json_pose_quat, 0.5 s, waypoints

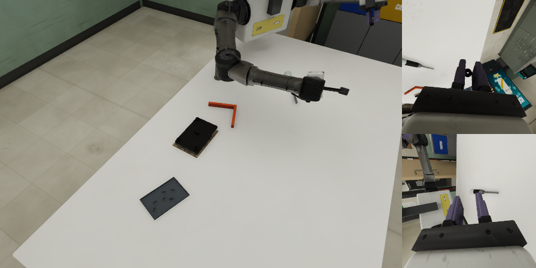R 577 -172 203, -41 80 -44, 48 -23 -85, 28. L 464 254 305, 50 -8 -86, 84 27 47, 17. Base. Camera 1080 -1011 865, -57 35 -74, 52 86 0
{"right": {"position": [0.577, -0.172, 0.203], "rotation": [0.526, -0.782, -0.331, 0.038], "gripper": 0.028}, "left": {"position": [0.464, 0.254, 0.305], "rotation": [0.230, 0.592, 0.762, 0.127], "gripper": 0.017}, "base": [0.000, 0.000, 0.000]}

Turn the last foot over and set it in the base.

{"right": {"position": [0.591, -0.145, 0.191], "rotation": [0.557, -0.801, -0.181, 0.122]}, "left": {"position": [0.443, 0.161, 0.355], "rotation": [0.356, 0.520, 0.750, 0.202], "gripper": 0.000}}
